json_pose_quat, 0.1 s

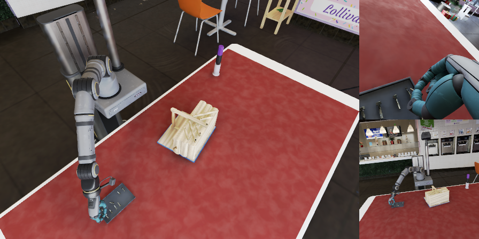R 553 -400 19, 21 15 -97, 52 -85 -2, 0, tips 15 33 90, 16 44 91, 6 36 59. Base. Camera 921 -368 946, -41 46 -79, 74 67 1
{"arm": {"position": [0.553, -0.400, 0.019], "rotation": [0.046, -0.955, -0.266, -0.122], "gripper": 0.000, "thumb": [0.015, 0.033, 0.090], "index": [0.016, 0.044, 0.091], "middle": [0.006, 0.036, 0.059]}, "base": [0.000, 0.000, 0.000]}

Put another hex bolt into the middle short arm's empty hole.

{"arm": {"position": [0.554, -0.399, 0.024], "thumb": [0.015, 0.035, 0.089], "index": [0.016, 0.043, 0.091], "middle": [0.006, 0.036, 0.058]}}
